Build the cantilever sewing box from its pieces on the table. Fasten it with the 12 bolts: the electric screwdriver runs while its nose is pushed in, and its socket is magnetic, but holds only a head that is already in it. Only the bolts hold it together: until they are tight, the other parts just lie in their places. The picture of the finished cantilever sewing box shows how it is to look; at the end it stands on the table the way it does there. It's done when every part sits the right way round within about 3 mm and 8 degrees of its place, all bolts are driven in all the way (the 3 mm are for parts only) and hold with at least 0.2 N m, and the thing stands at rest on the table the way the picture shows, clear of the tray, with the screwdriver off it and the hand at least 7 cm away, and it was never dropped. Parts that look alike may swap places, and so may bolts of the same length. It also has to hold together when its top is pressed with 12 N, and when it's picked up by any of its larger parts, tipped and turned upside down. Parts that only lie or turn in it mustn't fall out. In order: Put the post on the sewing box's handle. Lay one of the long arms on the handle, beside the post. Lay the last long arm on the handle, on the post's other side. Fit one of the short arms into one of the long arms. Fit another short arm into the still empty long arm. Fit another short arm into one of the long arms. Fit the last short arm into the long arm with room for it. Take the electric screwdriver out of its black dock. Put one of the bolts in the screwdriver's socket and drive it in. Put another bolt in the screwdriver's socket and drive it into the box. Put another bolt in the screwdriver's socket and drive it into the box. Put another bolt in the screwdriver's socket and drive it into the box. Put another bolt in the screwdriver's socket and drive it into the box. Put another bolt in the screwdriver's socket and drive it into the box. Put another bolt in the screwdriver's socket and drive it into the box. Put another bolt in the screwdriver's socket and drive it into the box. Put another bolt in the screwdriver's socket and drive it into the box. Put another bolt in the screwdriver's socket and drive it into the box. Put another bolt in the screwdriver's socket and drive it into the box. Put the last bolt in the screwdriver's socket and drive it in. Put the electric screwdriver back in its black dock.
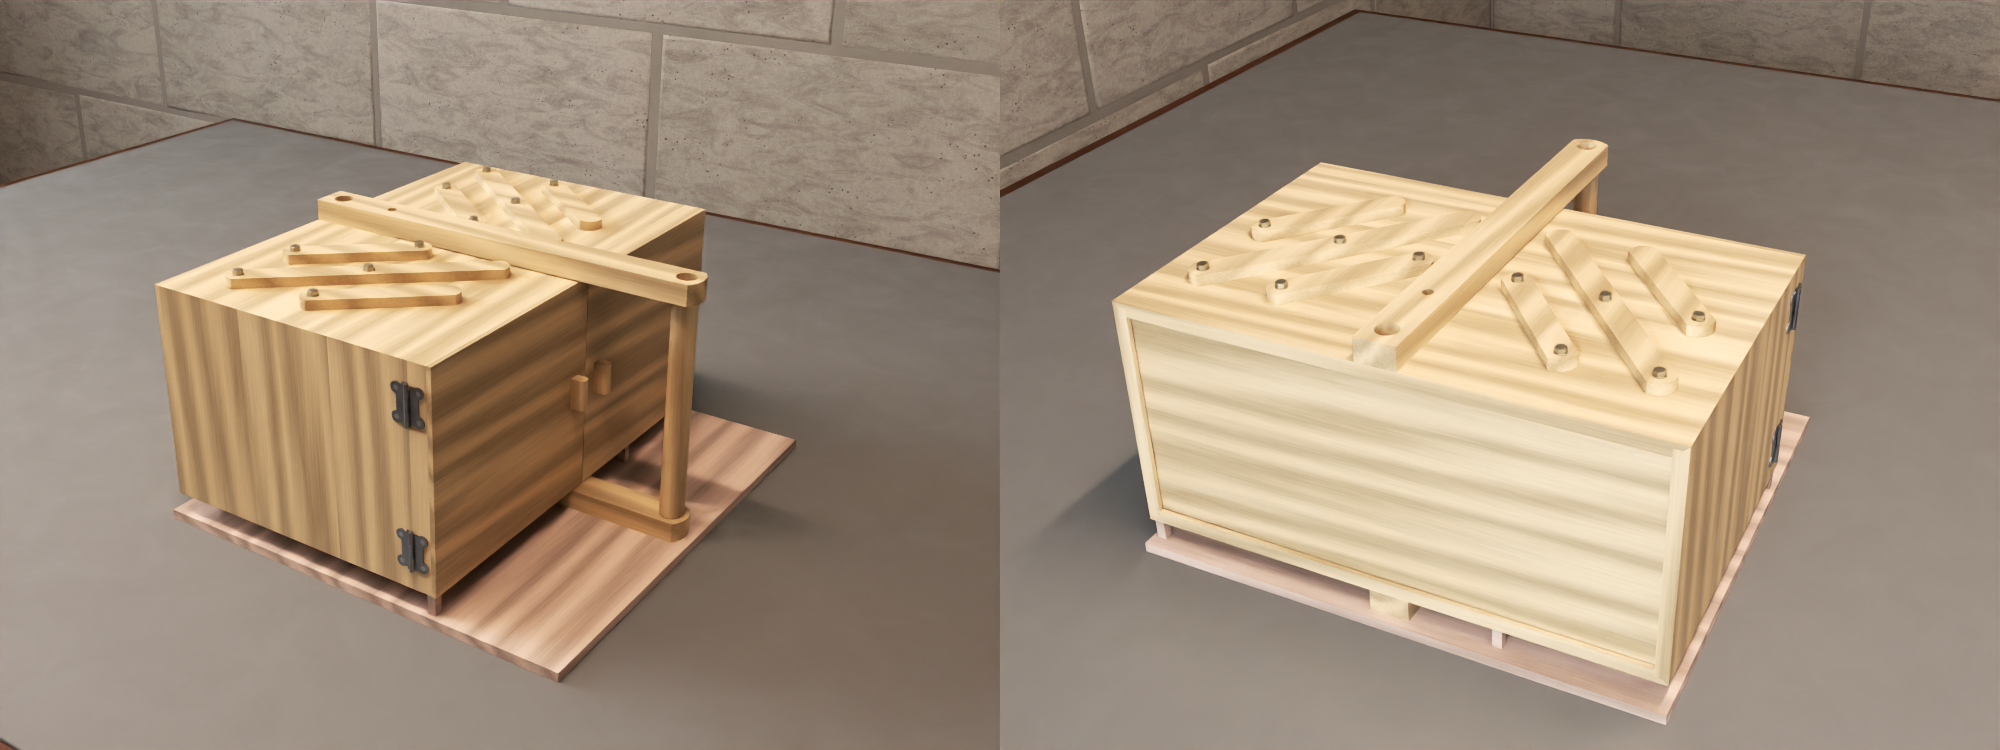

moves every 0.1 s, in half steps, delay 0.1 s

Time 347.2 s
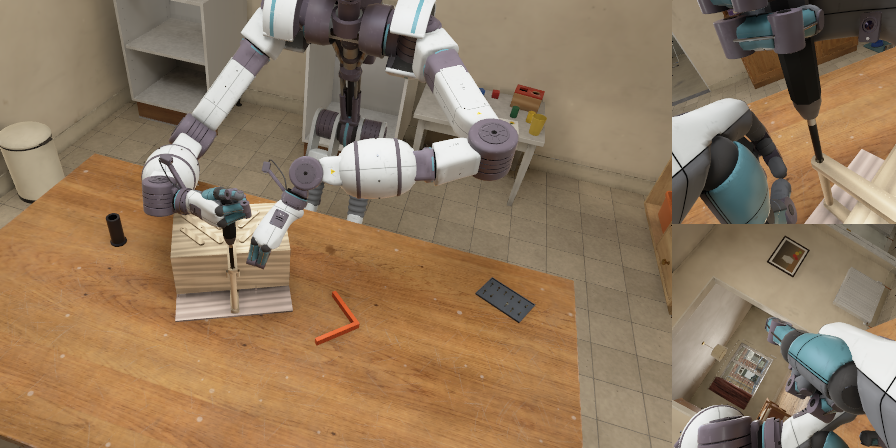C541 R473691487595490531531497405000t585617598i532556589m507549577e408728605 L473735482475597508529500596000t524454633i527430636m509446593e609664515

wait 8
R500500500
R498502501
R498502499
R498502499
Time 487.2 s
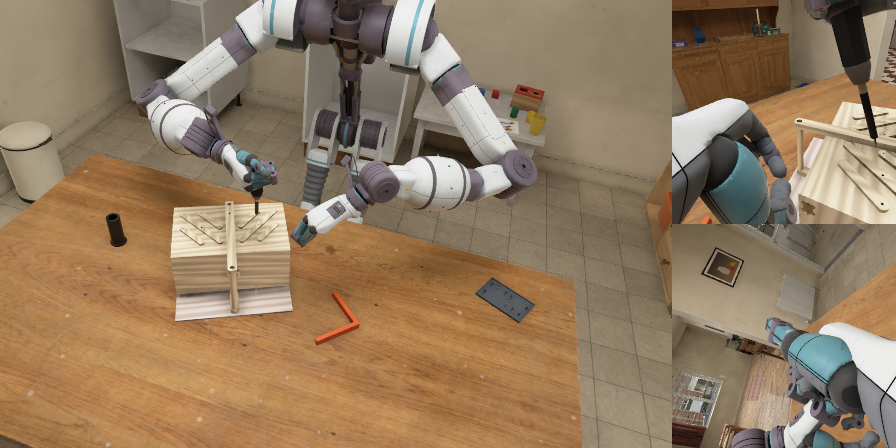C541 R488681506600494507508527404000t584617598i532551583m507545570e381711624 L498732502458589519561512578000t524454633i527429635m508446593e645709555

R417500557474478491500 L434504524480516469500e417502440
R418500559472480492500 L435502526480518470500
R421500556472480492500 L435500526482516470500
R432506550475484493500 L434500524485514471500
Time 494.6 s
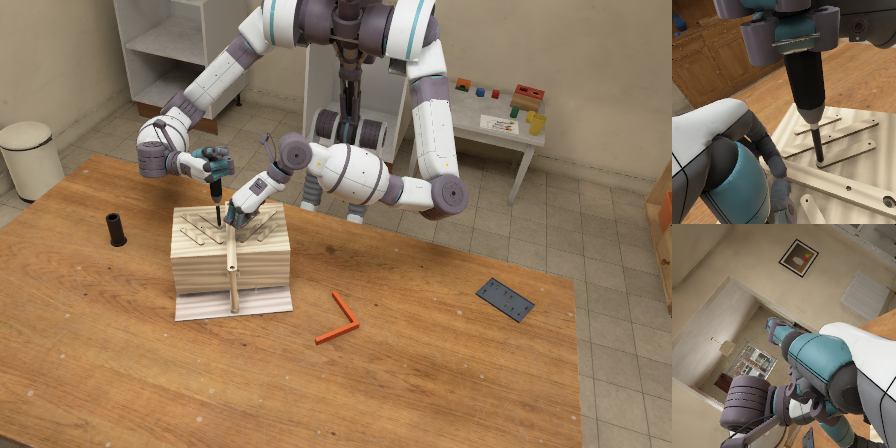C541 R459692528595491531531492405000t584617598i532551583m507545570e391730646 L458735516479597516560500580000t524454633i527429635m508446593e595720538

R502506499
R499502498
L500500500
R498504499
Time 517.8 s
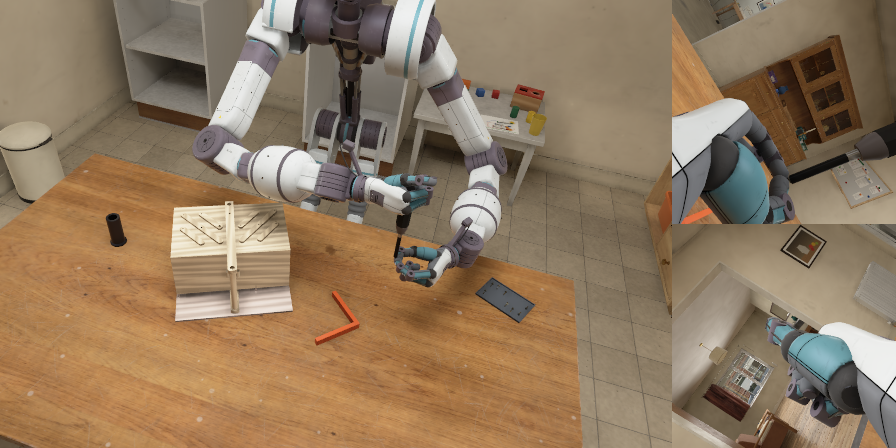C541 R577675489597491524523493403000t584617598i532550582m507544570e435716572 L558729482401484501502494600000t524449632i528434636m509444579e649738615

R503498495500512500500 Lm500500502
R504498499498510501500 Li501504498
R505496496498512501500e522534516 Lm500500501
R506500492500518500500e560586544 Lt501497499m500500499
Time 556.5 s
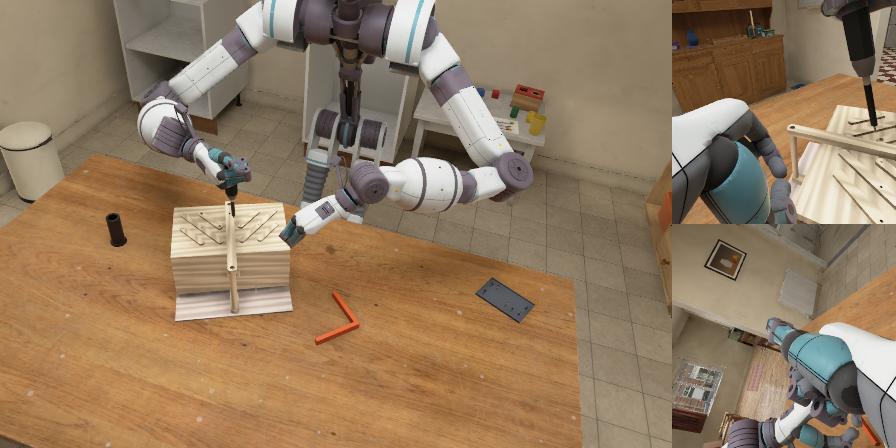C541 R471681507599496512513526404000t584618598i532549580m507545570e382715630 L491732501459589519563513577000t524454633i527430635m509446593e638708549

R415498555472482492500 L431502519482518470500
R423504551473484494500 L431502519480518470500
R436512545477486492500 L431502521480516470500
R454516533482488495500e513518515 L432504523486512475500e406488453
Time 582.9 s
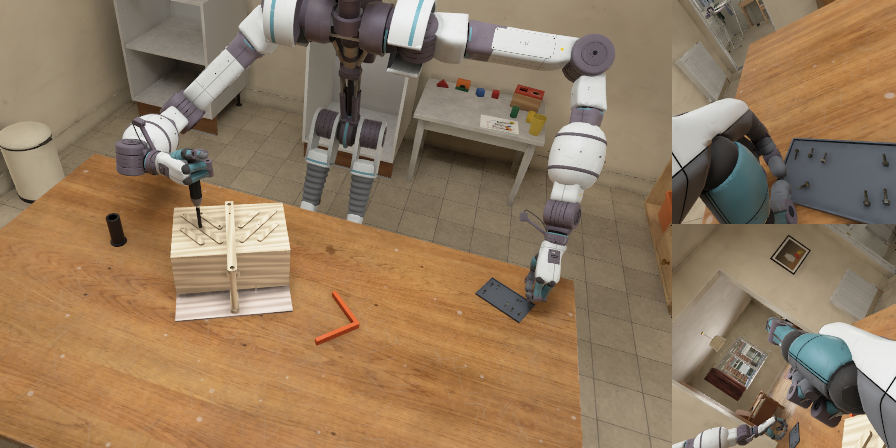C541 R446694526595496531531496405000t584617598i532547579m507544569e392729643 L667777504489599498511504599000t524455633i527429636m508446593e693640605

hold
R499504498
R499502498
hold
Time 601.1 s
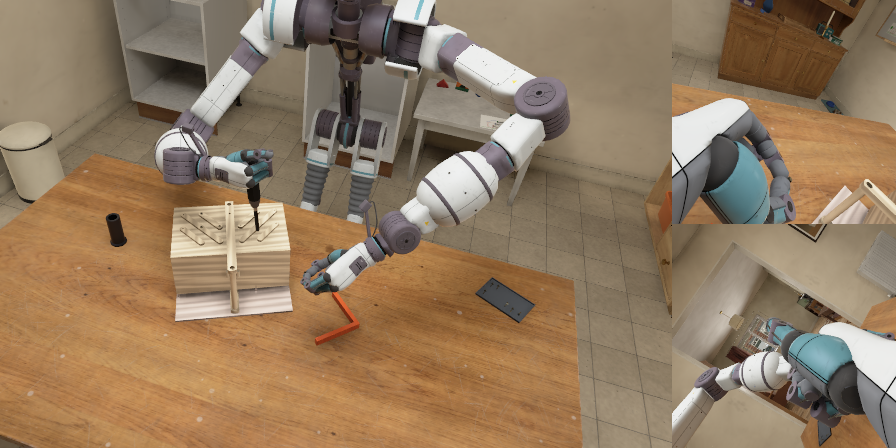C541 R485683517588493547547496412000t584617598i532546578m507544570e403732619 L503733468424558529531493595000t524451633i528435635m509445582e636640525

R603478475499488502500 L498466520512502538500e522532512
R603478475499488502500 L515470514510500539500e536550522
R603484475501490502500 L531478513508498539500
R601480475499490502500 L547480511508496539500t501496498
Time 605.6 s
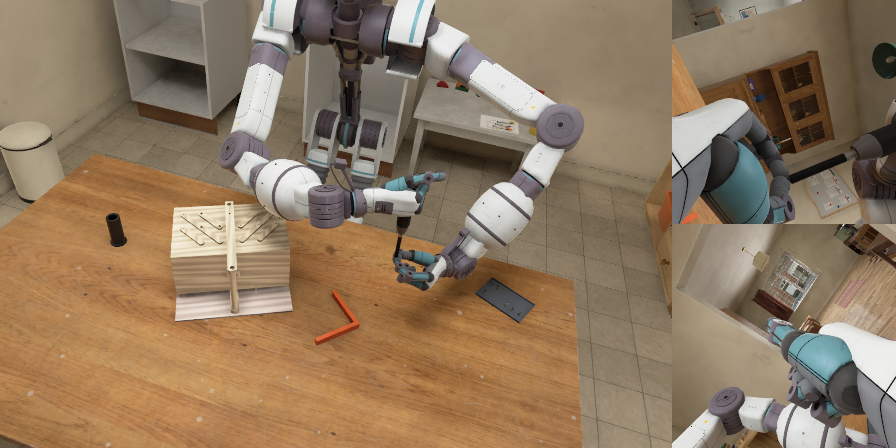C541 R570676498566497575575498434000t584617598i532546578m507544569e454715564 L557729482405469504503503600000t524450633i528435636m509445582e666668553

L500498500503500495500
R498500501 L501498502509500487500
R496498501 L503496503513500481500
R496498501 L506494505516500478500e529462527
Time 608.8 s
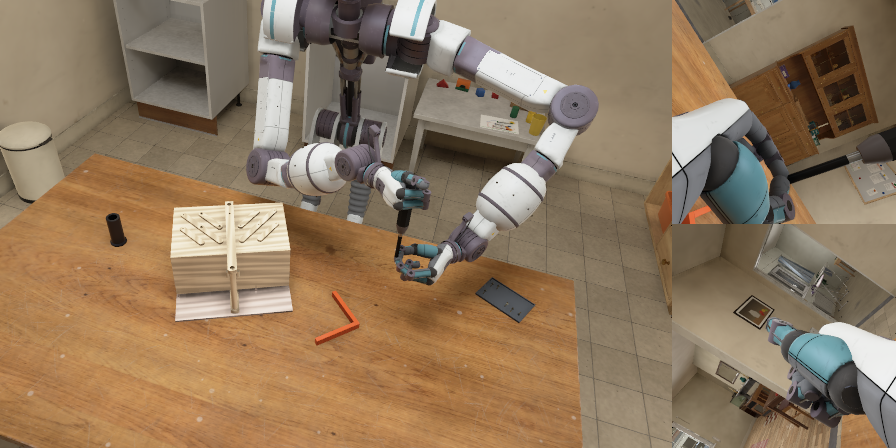C541 R577676480596496474474497403000t584617598i532546578m507544570e469743592 L558729482401489500502488599000t524450633i528435636m509445581e673658561

R499498490500524500500e527504506
R504496505500492500500e419468454
R498500507500480500500e383452438 L498500501501500498500
R492502500502486499500e420464458 L496500499503500495500
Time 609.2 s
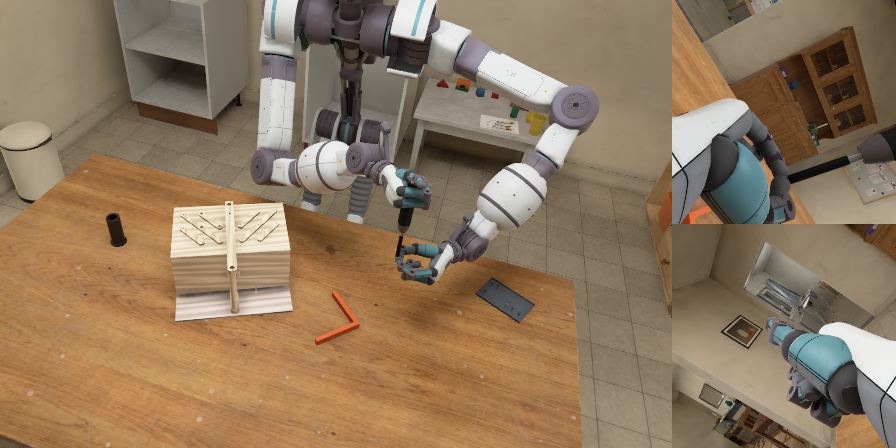C541 R578676479594496466466497406000t584617598i532546578m507544570e472743593 L559729482401489500502488599000t524450633i528435636m509445582e673658561

R498500499 L498500501505500494500
R504496501 L503498503503500495500
R505490503 L505498503501500496500
R500486500
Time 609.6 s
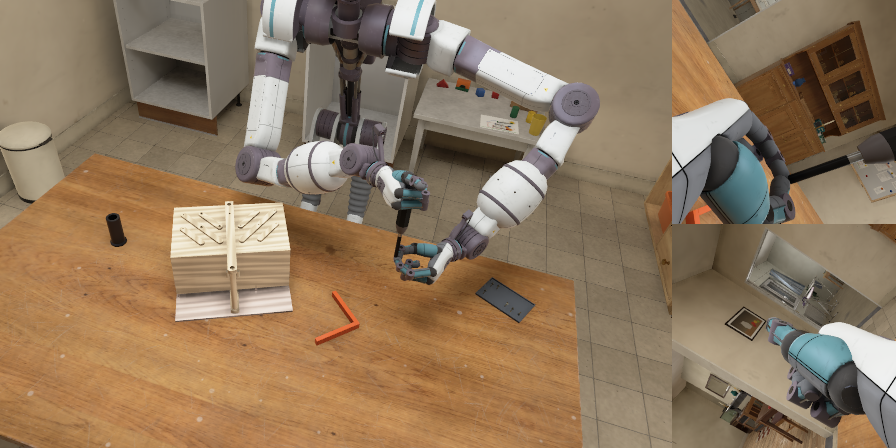C541 R577676479595496470469498405000t584617598i532546578m507544570e462739587 L558729482400493500501486599000t524450633i528435636m509445582e674657562

R498480499e493488485
R498474499
R500480500
R502488501
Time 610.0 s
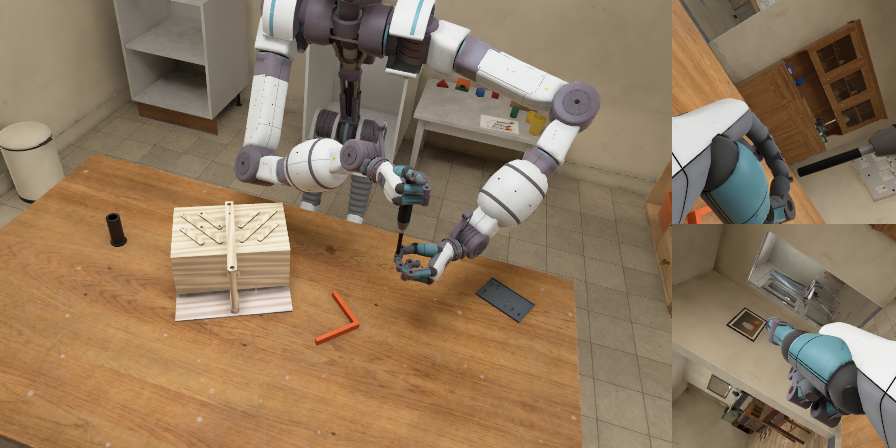C541 R577672479595495470470498405000t584617598i532546578m507544570e462737585 L558729482400494500501486599000t524450633i528435636m509445582e675657563

hold
hold
hold
Li500504498
hold
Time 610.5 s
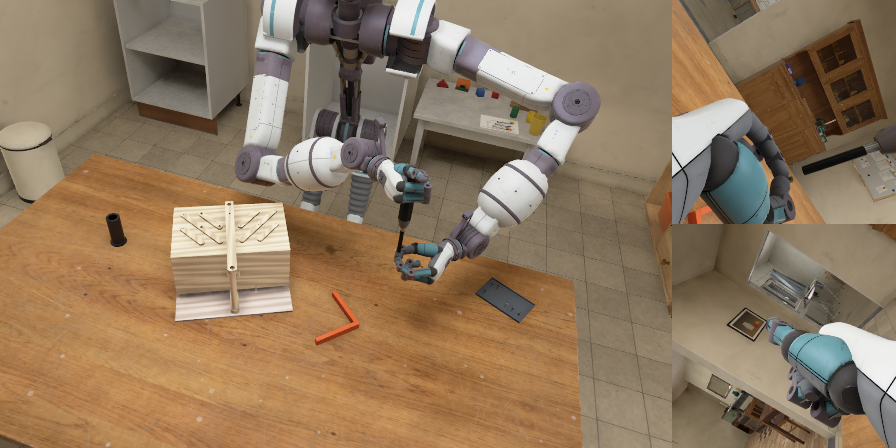C541 R577671479595496470470498405000t584617598i532546578m507544570e462737585 L558729482400493500501486599000t524450633i528435636m509445582e675657563

hold
hold
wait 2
R501500502501496502500
R502500508501484504500 L498500501497500505500
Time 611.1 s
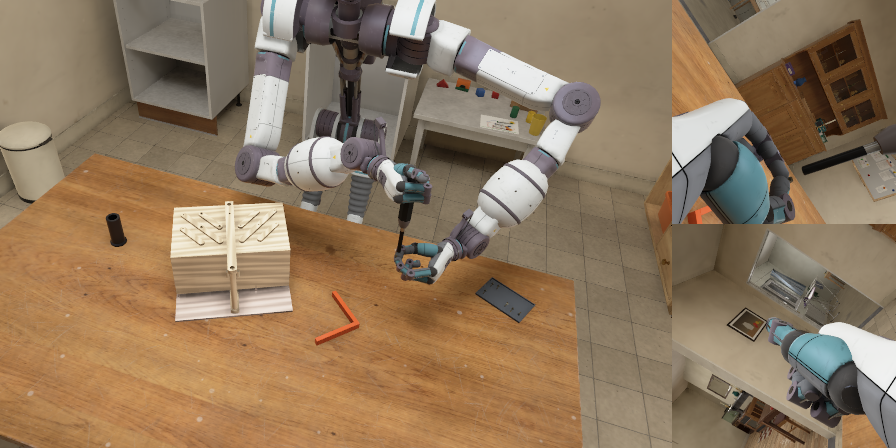C541 R577671479595496470470498405000t584617598i532546578m507544570e462737585 L558729482400493500501486599000t524450633i528435636m509445582e675657563

R502502512501472504500 L498500501495500510500
R498502515501464502500 L498502499490500516500
R495504516501462502500e379398439 L497504497486500521500t501498499
R495502518501462502500 L495504497483500526500
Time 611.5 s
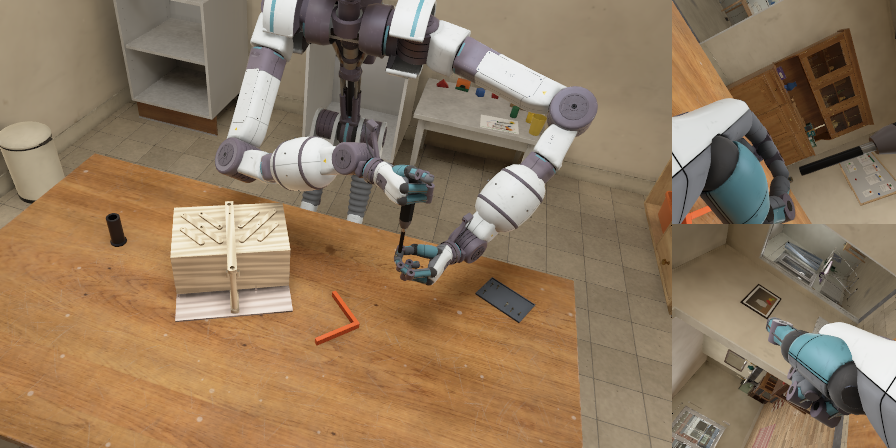C541 R578672483599496489489498401000t584617598i532546578m507544570e449728578 L558729482401486501502491600000t524450633i528435636m509445582e673659561

R495500516501462504500 L495504497484500524500
R494500514501466504500 L498502499489500518500
R493498512499472504500 L500500500493500512500
R493502512499474504500 L498500501496500507500
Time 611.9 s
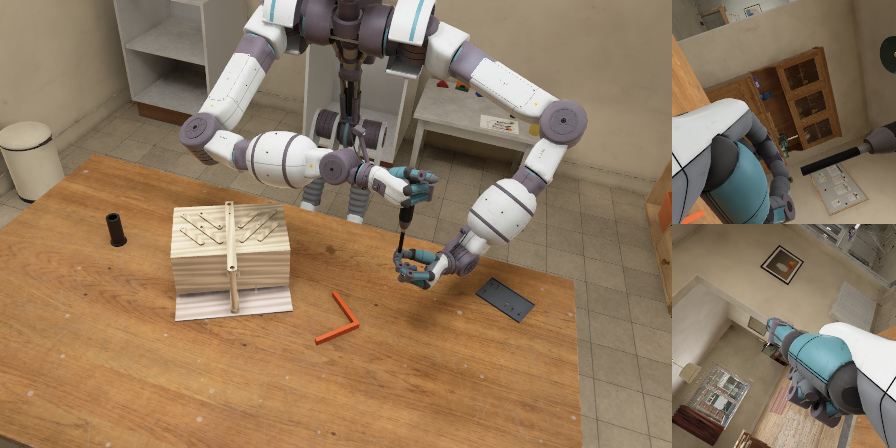C541 R578672487599496512512498401000t584617598i532546578m507544570e428704566 L558729482404472503503501600000t524450633i528435636m509445582e667665554

R495498510499476504500 L500500500
R492498507501478504500 L500500500
R492500507501476504500e497334461
R490500509499472504500
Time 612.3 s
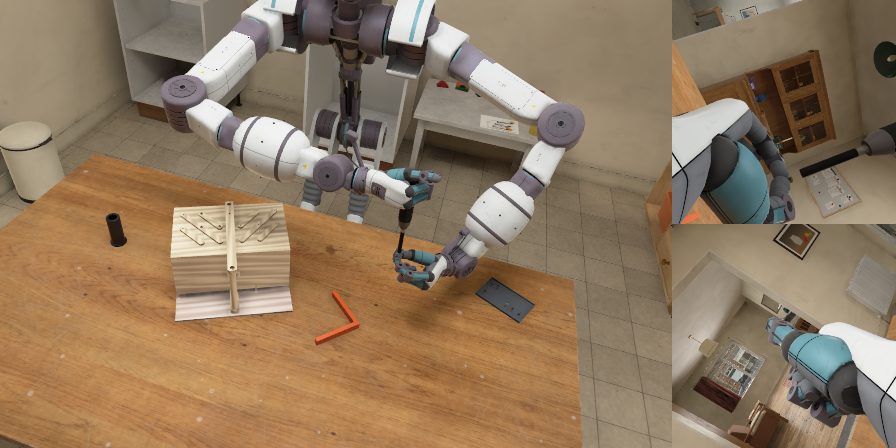C541 R577672490596496528528499404000t584618598i532546578m507544570e420672556 L558729482405470503503503600000t524450633i528435636m509445582e666667553

R491500513499466504500
R491500513499464504500
R489502512499462504500
R489502512499462504500
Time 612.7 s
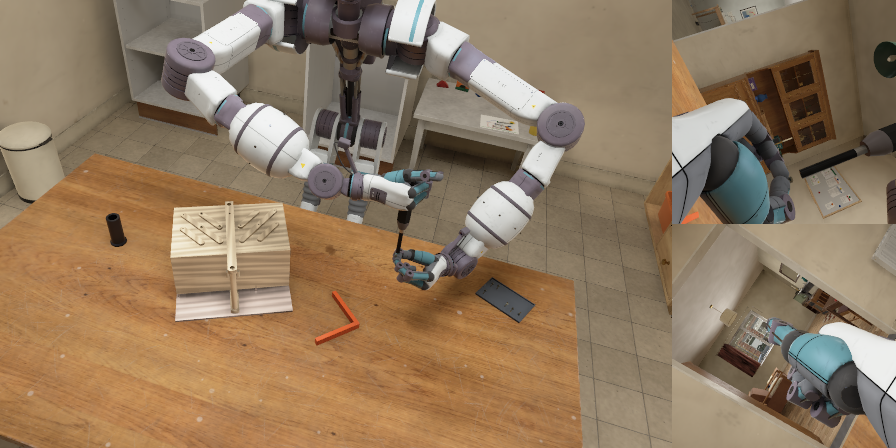C541 R574673493587497548548499412000t584618598i532546578m507544570e424645550 L557729482405470503503503600000t524450633i528435636m509445582e666667553

R487502512499462502500
R487502512499462502500
R489502512499462502500
R494500508499472502500
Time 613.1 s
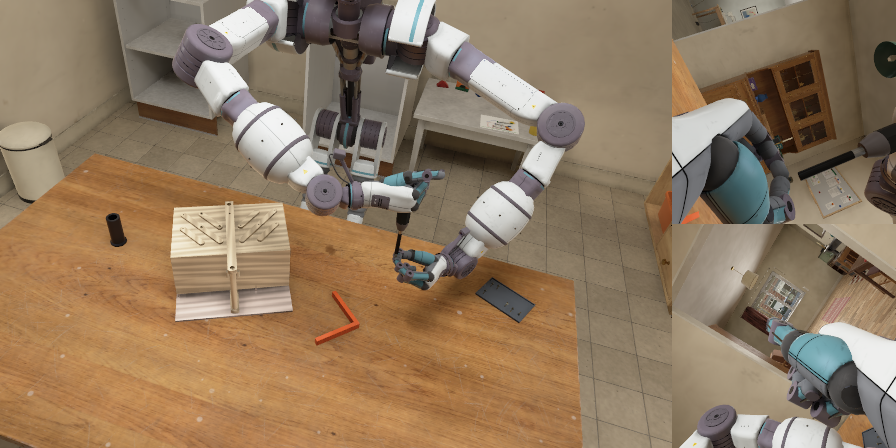C541 R571673496572497569569499428000t584618598i532546578m507544570e434634547 L557729482405470503503503600000t524450633i528435636m509445582e666667553

hold
Li501504497
hold
hold
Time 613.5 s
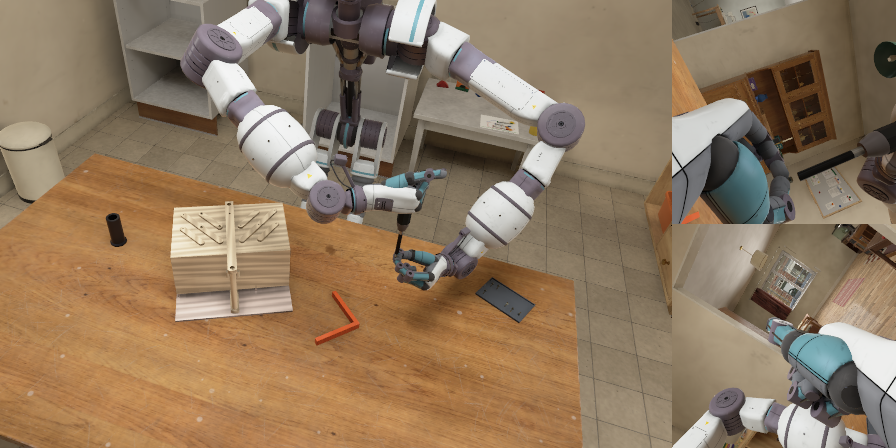C541 R570673497566497575575500434000t584618598i532546578m507544570e440633545 L558729482405470503503503600000t524450633i528435636m509445582e666667553

R500498500496500501500
hold
R500498500
hold
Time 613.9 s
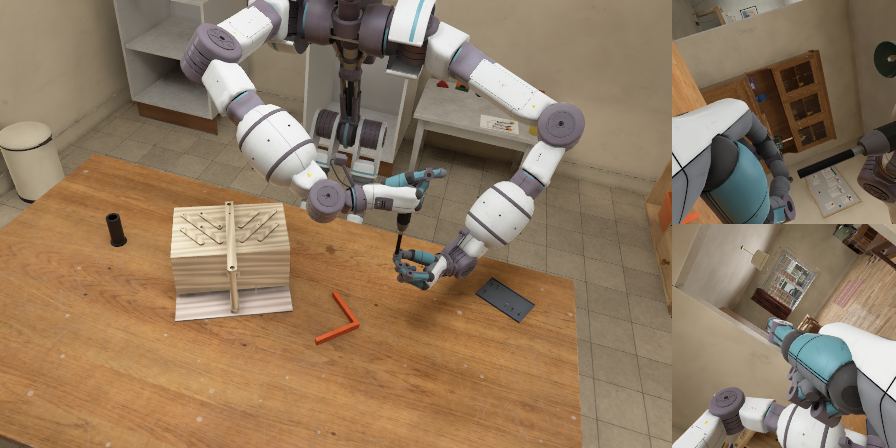C541 R570673497566498575575499434000t584618598i532546578m507544570e440633545 L558729482405470503503503600000t524450633i528435636m509445582e666667553

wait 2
R498502501
R496506501498500501500
R496510501 Lt500498499
R496510501
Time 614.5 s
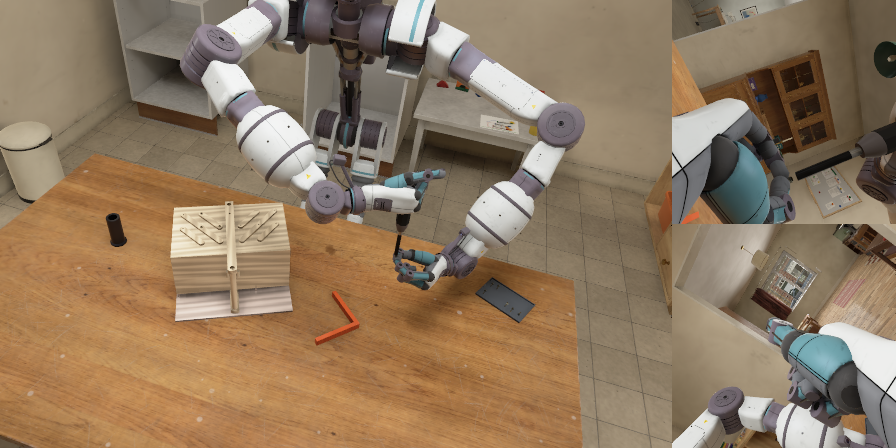C541 R569674497566498575575499434000t584618598i532546578m507544570e440634545 L558729482405470503503503600000t524450633i528435636m509445582e666667553

R498506501e504498499
R501502502
R505500503
R506502505
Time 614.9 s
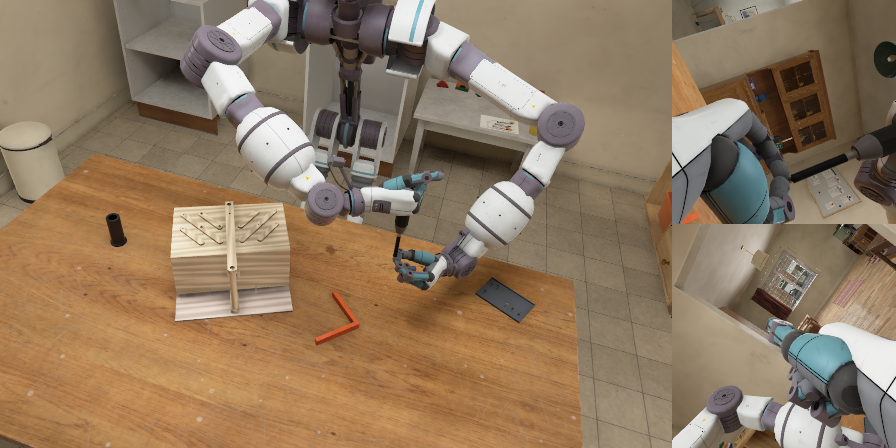C541 R569676498566498575575499434000t584618598i532546578m507544570e440634545 L557729482405470503503503600000t524450633i528435636m509445582e666667553

R505500503498500501500
R505498503
R505498503
hold
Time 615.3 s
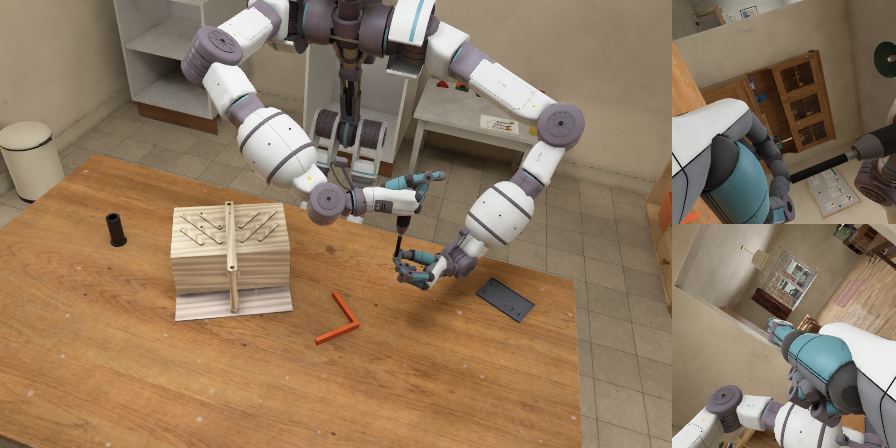C541 R570676498566498575575499434000t584618598i532546578m507544570e440634545 L557729482405470503503503600000t524450633i528435636m509445582e666667553

hold
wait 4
L500500500501500498500
R501500502 L502498501507500489500
L503496503512500484500
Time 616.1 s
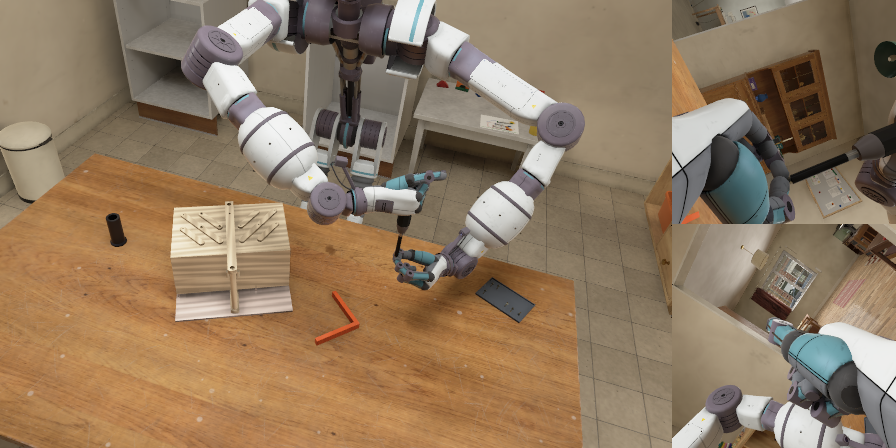C541 R570676498566499575575499434000t584618598i532546578m507544570e440634545 L557729482405470503503502600000t524450633i528435636m509445582e666667553

R501500502 L506496505514500479500
R501500498498506501500 L503496503513500479500
R506500494498520501500 L502496501511500482500
R510500491500534500500 L500498500507500488500
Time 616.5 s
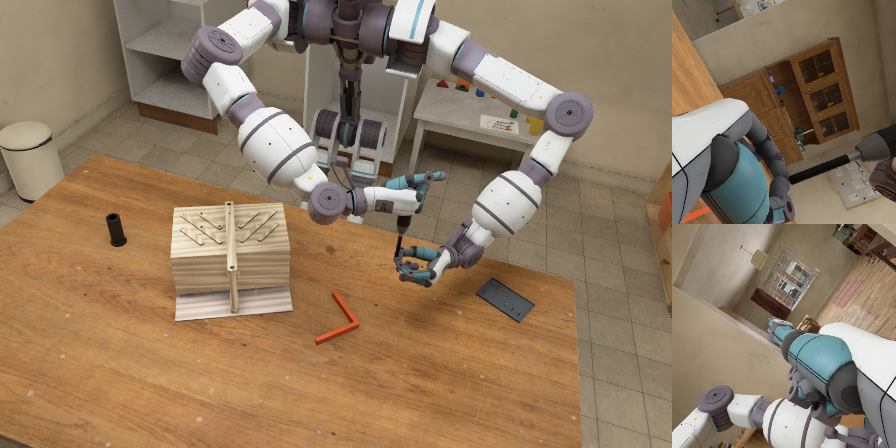C541 R571676498567499574574499433000t584618598i532546578m507544570e440634545 L558729482402482501502493600000t523450633i528435636m509445582e671661559

R512500490499540498500
R513498488498542499500
R513498488498542501500 L500498500500500500500
R509498489498536501500e450570522
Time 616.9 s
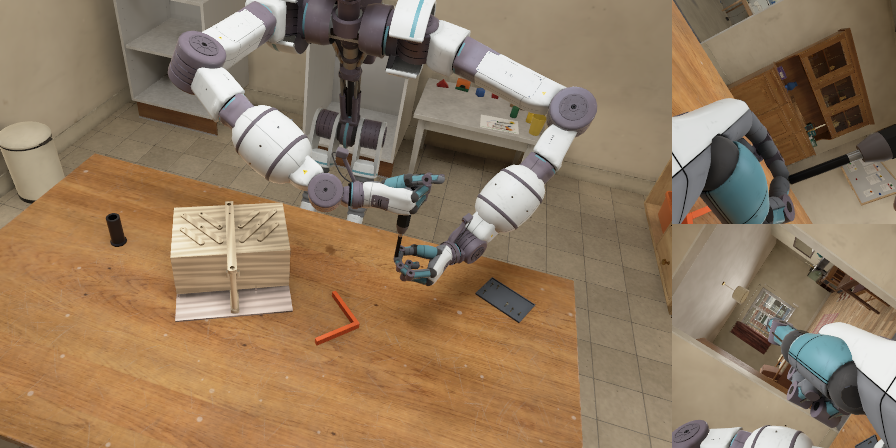C541 R574676495583498555555498417000t584618598i532546578m507544570e429641548 L558729482401488500502490599000t523450633i528435636m509445582e673659561

R505500494500522500500
hold
hold
Lt502497500
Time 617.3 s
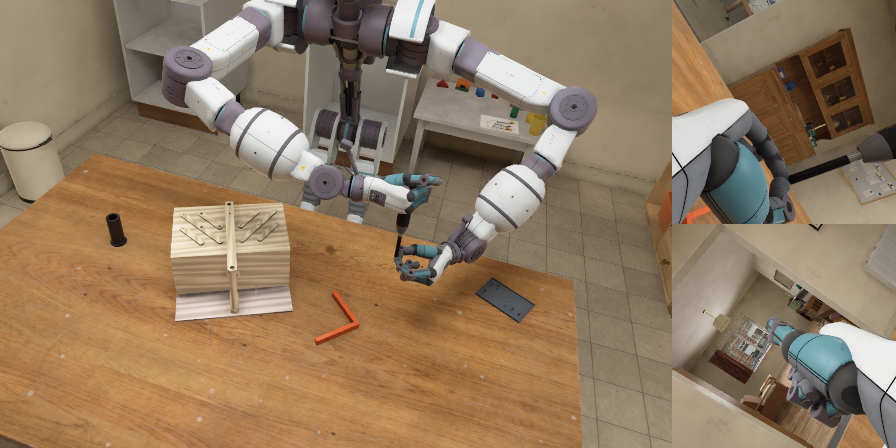C541 R575676493591498541541498409000t584618598i532546578m507544570e423650551 L558729482401488500502490599000t523451633i528436636m509445582e673659561

hold
hold
R500498500500504500500
R505498494500514500500
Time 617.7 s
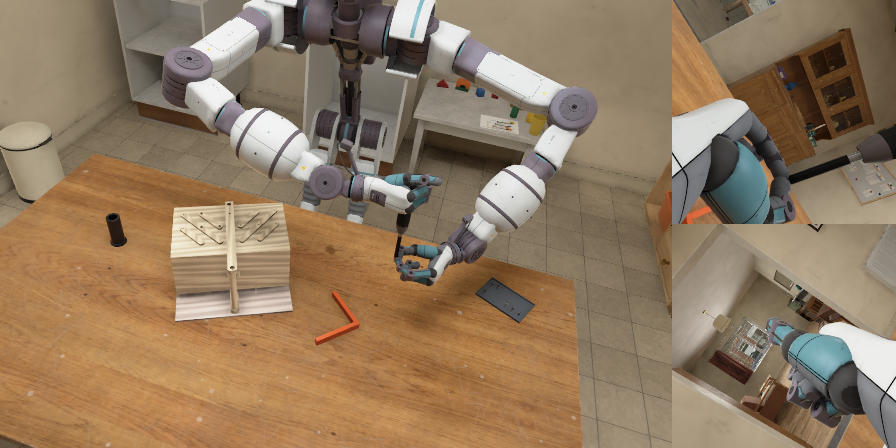C541 R576676492591498541540498409000t584618598i532546578m507544570e423651551 L558729482401488500502490599000t524450634i528435636m509445582e673660561

R508500491500522500500e482594522 L500500500502500499500
R508500491500526500500
R504498493500524500500
R503502495500522500500
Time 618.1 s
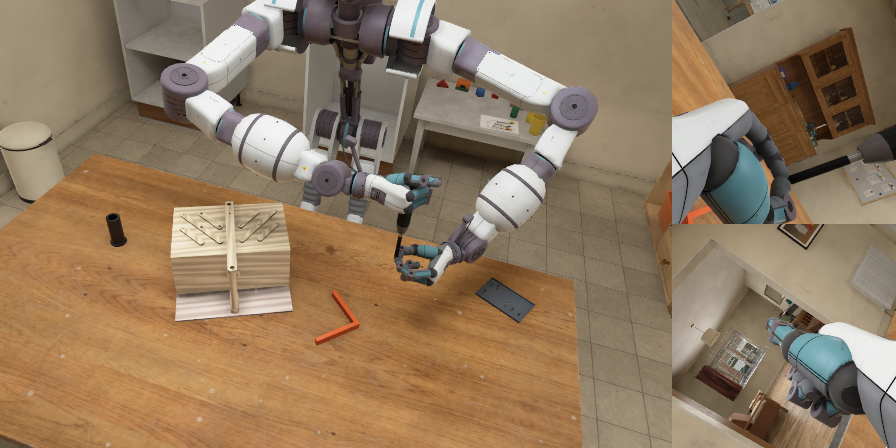C541 R577676490596499529529498404000t584618598i532546578m507544570e420666555 L558729482401488500502489599000t524451634i528435636m509445582e673659561

R504498493500522500500
R503500491500524500500e551672558 L502500499499500498500t500497498
R504500486499530498500e569662561
R503500482499534498500e581646561
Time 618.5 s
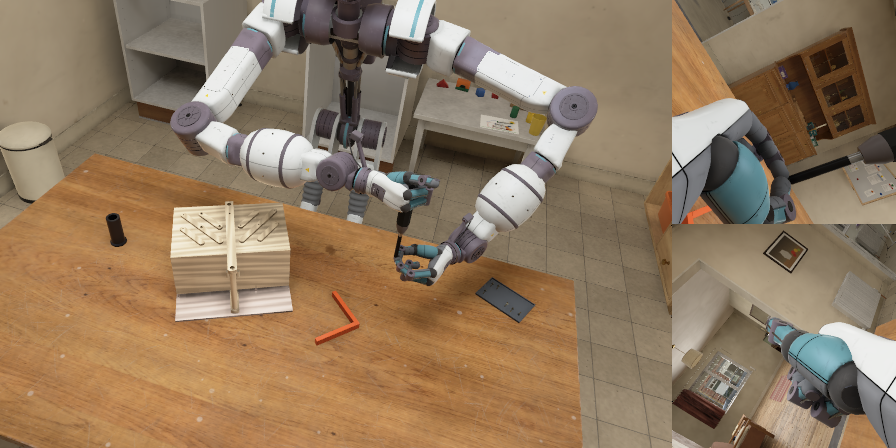C541 R578676488599500514514498401000t584618598i532546577m507544570e425698564 L558729482401488500502489599000t524451634i528435636m509445582e673659561

R502496480499538498500 L500498500500500500500
R502498480499542498500e618632571
R500500481501544498500
R500500479499544498500
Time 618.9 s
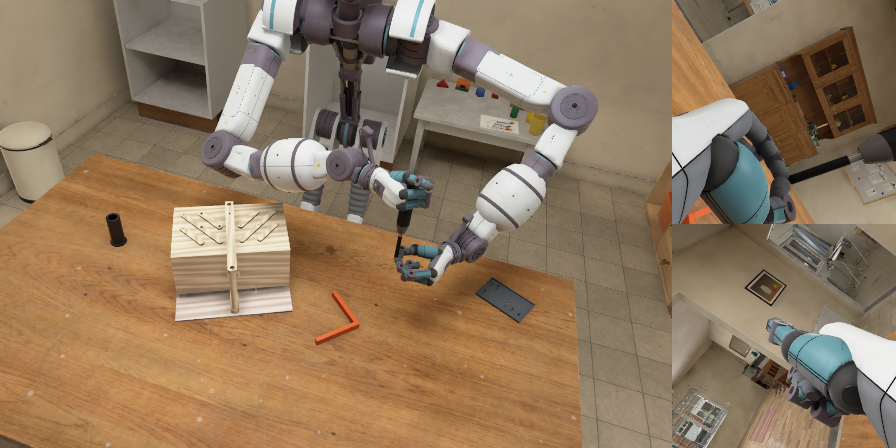C541 R578676483599499490490498401000t584618598i532546577m507544570e442725577 L558729482401489500502489599000t524451634i528435636m509445582e673659561

R498500480500544500500e617568554
R497500482500540500500e582536529
R498496494499516498500e501492491 L498496501502500499500
R502500508499486498500
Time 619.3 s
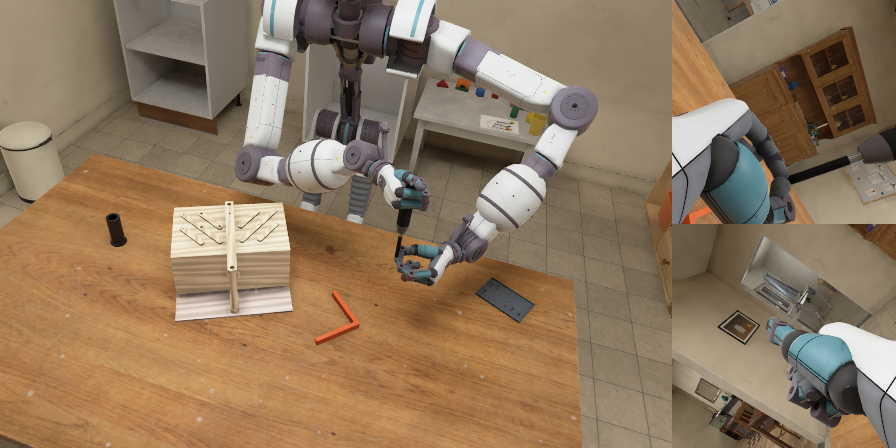C541 R577676478593499462462498407000t584618598i532546577m507544570e463738586 L559729482401489500502489599000t524451633i528435636m509445582e673659561

R500498506500480500500 L498496499501500496500
R498502501 L498500501502500493500
R502496499 L501498502503500495500
R504492501 L503498503503500495500
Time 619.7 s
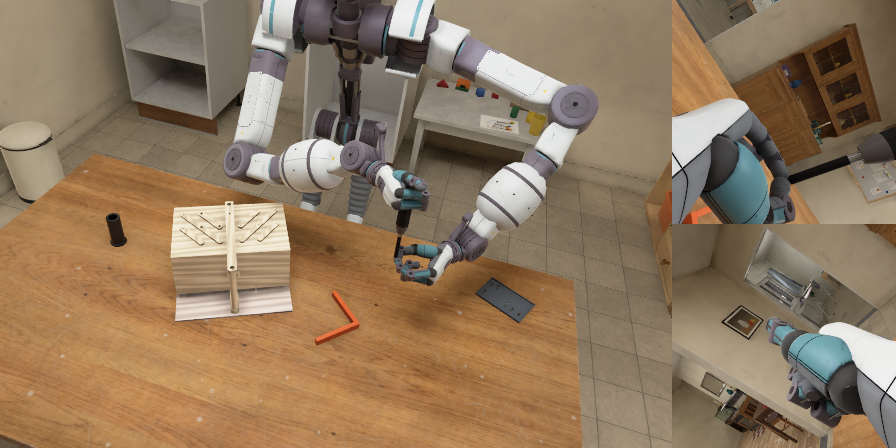C541 R577676479595499469469498405000t584618598i532546577m507544570e454733582 L558729482400491500501487599000t524451634i528435636m509445582e674658562

R502488501
R500484500
R500476500
R501472502 L500500500
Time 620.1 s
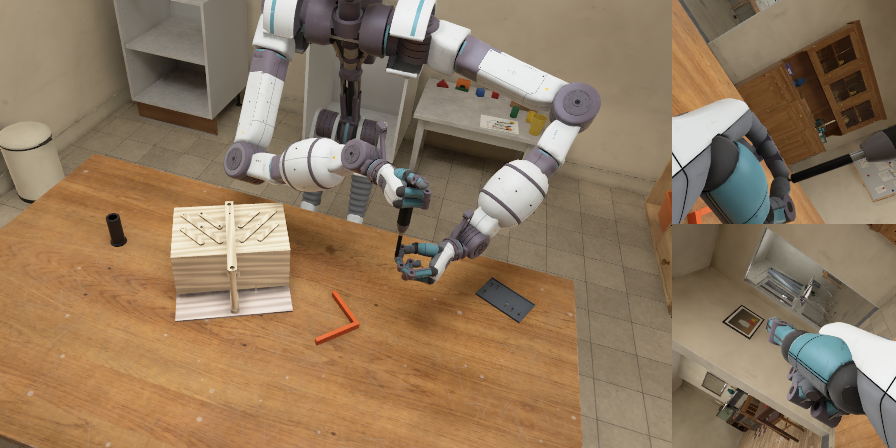C541 R578675479595498469469498405000t584618598i532546577m507544570e454732581 L559729482400493500501486599000t524451633i528435636m509445582e675657563

R501480502 Lt500496498
L501500502t501497498i500502499m500500501
hold
R500498500501498502500
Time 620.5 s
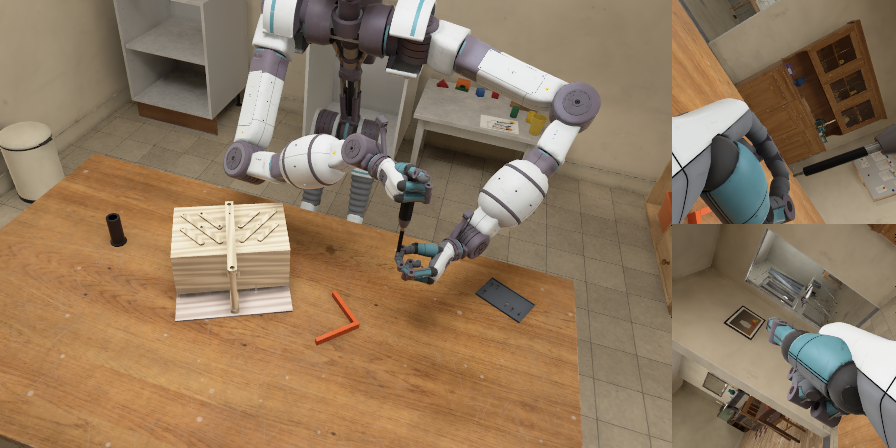C541 R578671479595498469469498405000t584618598i532546577m507544570e455731579 L559729482400493500501486599000t524450633i528437635m509445582e675657563

Lt501496498
hold
hold
hold
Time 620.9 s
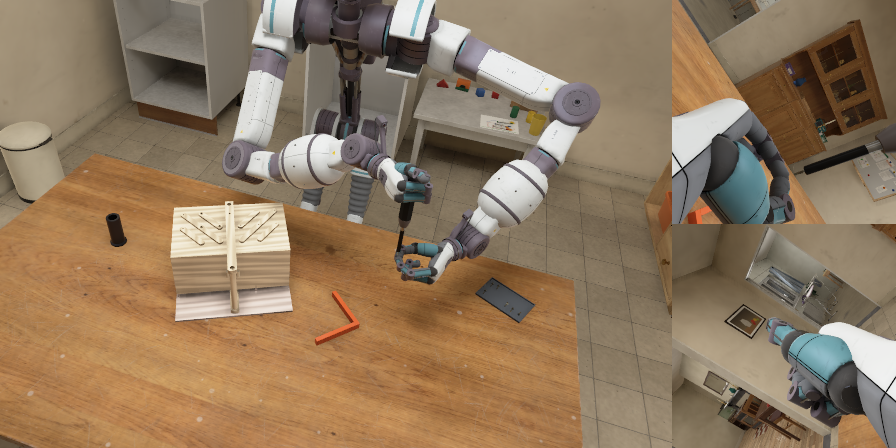C541 R578671479595498470470498405000t584618598i532546577m507544570e454730579 L558729482400493500501486599000t524450633i528437635m509445582e675657563

hold
hold
hold
hold
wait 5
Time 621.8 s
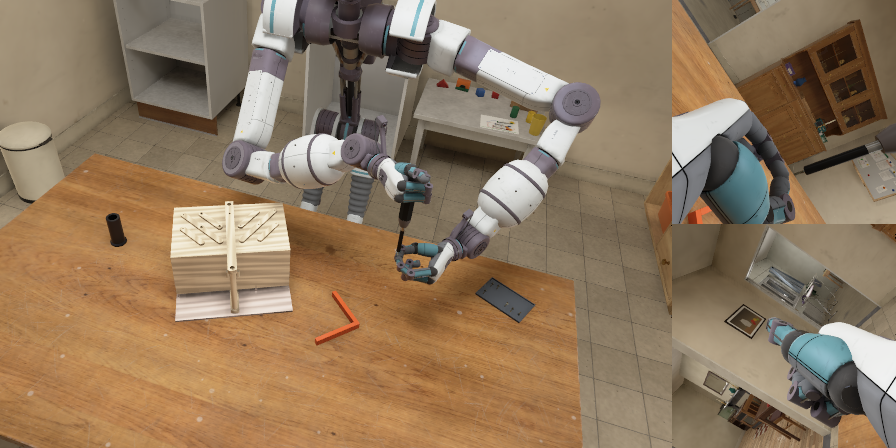C541 R578671479595498470470498405000t584618598i532546577m507544570e454730579 L558729482400493500501486599000t524450633i528437635m509445582e675658563

hold
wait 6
R498496499
R493492496503502503500
R478490490505502503500e479484487
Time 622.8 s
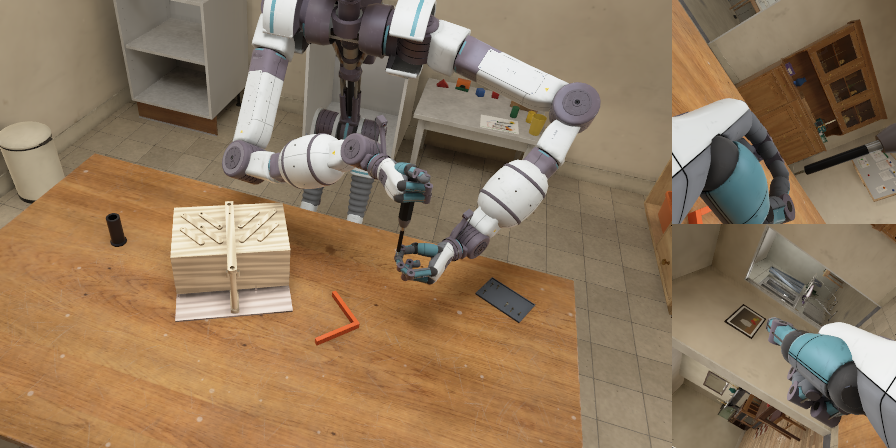C541 R577671479595498470470499405000t584618598i532546577m507544570e454730579 L558729482400493500501486599000t524450633i528437635m509445582e675658563

R461490483509504503500e466476483
R439492473514506504500
R422488465518506505500e437456479 L498498499
R412486464523506506500e424446477 L490498501501502498500t501498499i500500499m500500502
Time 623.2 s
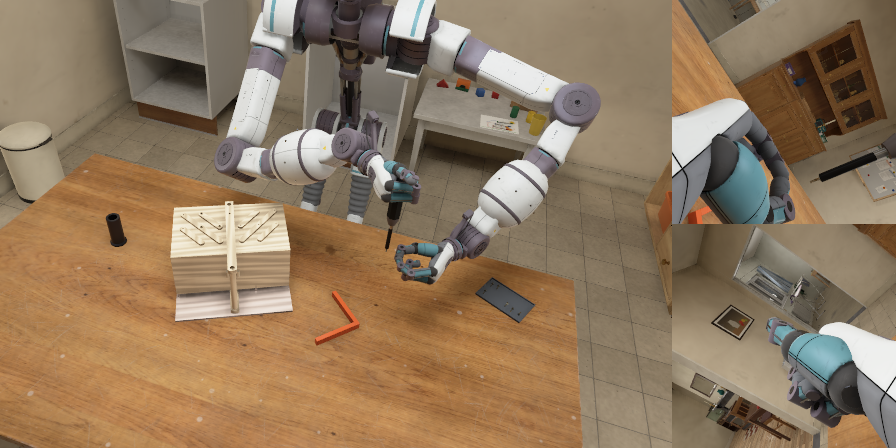C541 R568669474594502467467505406000t584618598i532546577m507544570e448727576 L559729482400493500501486599000t524450633i528437635m509445582e675658563

R406482466523504506500 L476498503501504496500t500501499i499496500m500499504
R405478469523502508500e416436480 L453496504501510491500t500503500i499494501m500500505
R404472473523502506500e415430482 L433494506500514487500t500504500i499494501e480492469
R400466482523500506500 L414490507499518484500t500503501m500500503
